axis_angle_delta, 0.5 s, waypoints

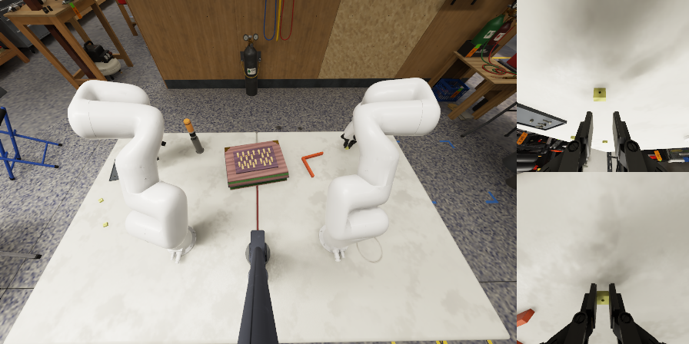R 564 -525 44, -6 2 -100, -21 -98 -1, 16. L 434 561 56, -41 19 -89, -42 -91 0, 27. Camera -91 -1 794, 53 -1 -85, -1 -100 0

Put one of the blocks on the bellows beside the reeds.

right position: -0.9 5.1 8.2; rotation: 0.65 -0.02 0.76 18.8; gripper: 0.0
left position: 0.0 0.0 0.0
